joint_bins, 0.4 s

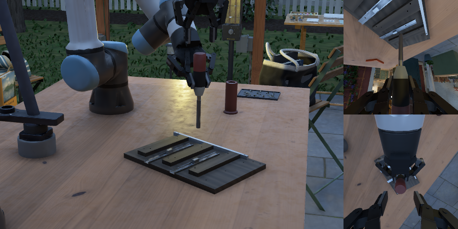R joints 40 13 77 91 90 -80, 430 60 1090, 0 0 -100, 87 50 0, 55. L joints 10 -4 144 182 51 -34, 426 66 975, 41 -70 -58, 86 50 0, 31. Camera 687 -1263 1324, -23 92 -31, 97 24 0

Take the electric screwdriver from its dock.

128 128 133 133 128 128 164 128 128 128 128 128 128 30
